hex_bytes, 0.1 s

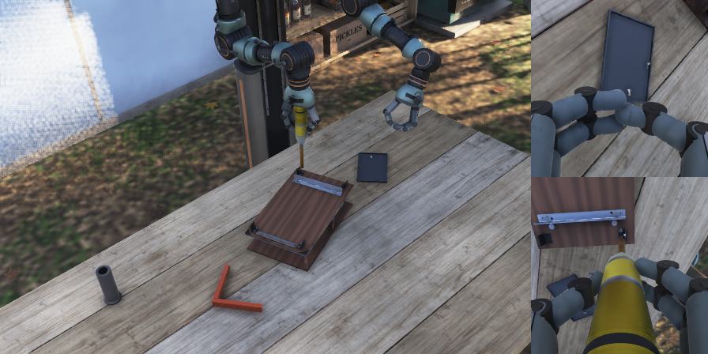R 24 1014 1465, 0 100 1, -86 0 51, 24, tips 0 -20 145, 12 21 146, -12 20 146. L 325 1143 1615, -44 83 -34, -90 -44 9, 0, tips 0 5 129, 12 -3 129, -12 -4 130. Base. Camera 2012, -5 63 78, 100 8 0

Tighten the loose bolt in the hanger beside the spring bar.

8047FA82E800800800EE3800800800800800800800800800800800800800800800FFF800800800800800800800800800800800800
